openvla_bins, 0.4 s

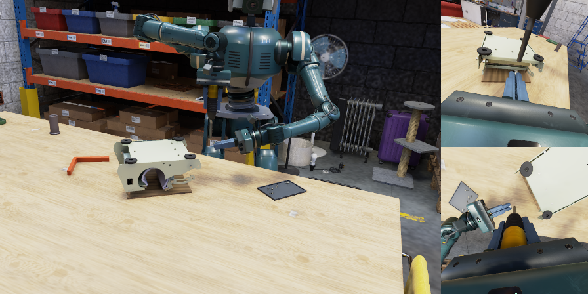R -28 -142 1244, -6 94 34, -100 -6 -2, 35. L -12 -5 1294, -98 18 -1, -8 -36 93, 2. Base. Camera 579, 6 -94 -35

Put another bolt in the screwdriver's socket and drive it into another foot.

137 129 136 128 128 128 0 128 128 128 128 128 128 0 128 128 128
